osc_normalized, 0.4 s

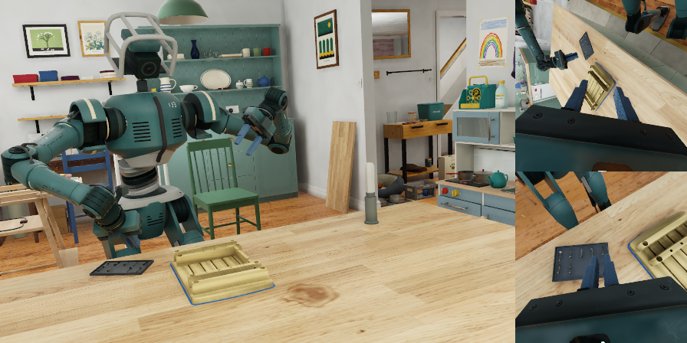R 417 -245 84, -48 51 -71, 64 76 12, 10. L 375 173 290, 0 -70 -71, 0 71 -70, 48. Base. Camera 1581 -668 447, -79 58 -16, 60 80 -8

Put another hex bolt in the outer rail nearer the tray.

[-0.113, -0.431, -0.178, 0.120, 0.376, -0.034, 0.82, 0.000, 0.000, 0.000, 0.000, 0.000, 0.000, 0.13, 0.000, 0.000, 0.000]
